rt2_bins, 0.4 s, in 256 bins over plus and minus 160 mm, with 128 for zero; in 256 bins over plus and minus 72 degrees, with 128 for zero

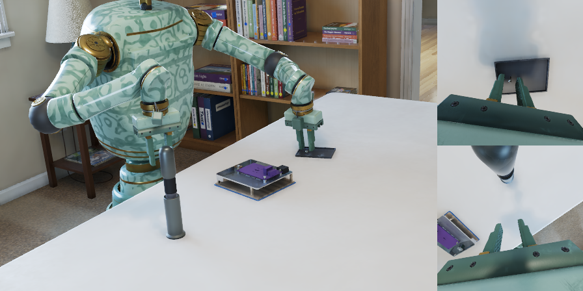R 460 -373 924, -1 0 -100, -50 -87 0, 33. L 551 187 785, 0 14 -99, 100 1 0, 25. Base. Camera 1508 -1424 1476, -59 73 -34, 79 61 -8

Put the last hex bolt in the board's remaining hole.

0 128 128 128 128 128 128 177 128 122 130 180 129 127 181 128 128 128
